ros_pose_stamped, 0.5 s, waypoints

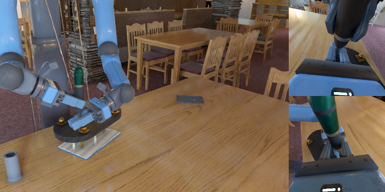R 525 -104 216, 12 85 -51, 99 -14 0, 30. L 526 -127 140, 8 -96 -27, -100 -9 1, 14. Base. Camera 1291 -403 573, -74 55 -38, 58 81 3
right_pose: {position: {x: 0.5246, y: -0.1035, z: 0.2159}, orientation: {x: -0.655, y: -0.569, z: -0.377, w: 0.324}}
right_gripper: {position: 0.0299}
left_pose: {position: {x: 0.5263, y: -0.1274, z: 0.1399}, orientation: {x: 0.590, y: -0.537, z: 0.443, w: 0.410}}
left_gripper: {position: 0.0138}
base: {forward: 0.0000, left: 0.0000, turn_left: 0.000}

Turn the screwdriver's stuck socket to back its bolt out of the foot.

right_pose: {position: {x: 0.5253, y: -0.1082, z: 0.2165}, orientation: {x: -0.651, y: -0.562, z: -0.383, w: 0.338}}
right_gripper: {position: 0.0000}
left_pose: {position: {x: 0.5279, y: -0.1286, z: 0.1399}, orientation: {x: 0.610, y: -0.522, z: 0.447, w: 0.395}}
left_gripper: {position: 0.0000}
base: {forward: 0.0001, left: -0.0001, turn_left: 0.000}
